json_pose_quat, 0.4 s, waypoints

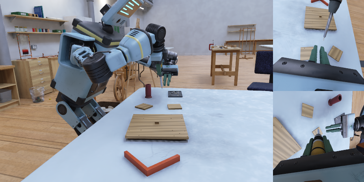R 492 -184 230, -1 48 -88, 1 88 48, 30. L 506 -74 136, 0 -76 -66, -100 2 -2, 10. Base. Camera 695 -1212 385, -30 92 -24, 95 30 -4
{"right": {"position": [0.492, -0.184, 0.230], "rotation": [0.005, -0.006, -0.969, -0.246], "gripper": 0.030}, "left": {"position": [0.506, -0.074, 0.136], "rotation": [0.289, 0.634, -0.653, 0.298], "gripper": 0.010}, "base": [0.000, 0.000, 0.000]}

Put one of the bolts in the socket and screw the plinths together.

{"right": {"position": [0.433, -0.280, 0.210], "rotation": [0.006, -0.007, -0.997, -0.073], "gripper": 0.000}, "left": {"position": [0.517, 0.022, 0.119], "rotation": [0.163, 0.534, -0.794, 0.238], "gripper": 0.009}}
